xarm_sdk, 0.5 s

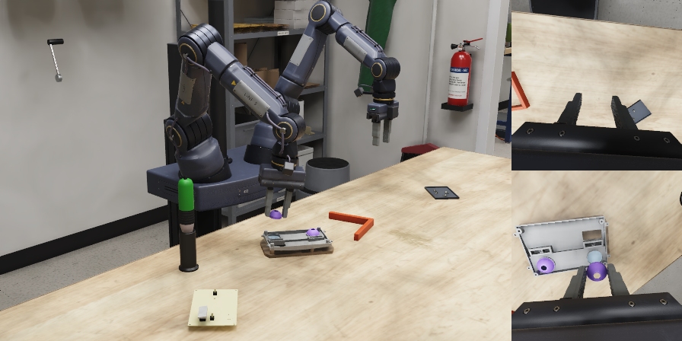R 462 -253 90, -11 -9 -99, -60 -79 14, 34. L 431 271 182, -1 0 -100, -1 100 0, 48. Base. Camera 1477 -1374 644, -67 69 -28, 72 70 0
right.set_servo_cartesian([461.8, -253.1, 89.8, 172.1, 1.6, -37.3])
right.set_gripper_position(264)
left.set_servo_cartesian([430.8, 271.1, 182.2, -179.8, -0.3, -179.4])
left.set_gripper_position(371)
base.move(0.0, 0.0, 0.0)

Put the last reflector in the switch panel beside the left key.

right.set_servo_cartesian([461.6, -257.6, 65.9, 171.4, 0.2, -36.4])
right.set_gripper_position(190)
left.set_servo_cartesian([431.0, 271.9, 182.1, -179.7, -0.4, -179.5])
base.move(0.0, 0.1, 0.0)
